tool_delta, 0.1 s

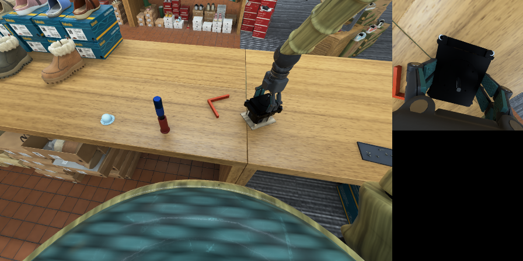R 324 539 558, 0 100 0, 37 0 -93, 90. Base. Camera 653, 0 81 59, 100 0 0

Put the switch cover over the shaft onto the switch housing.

R499501500500500500514
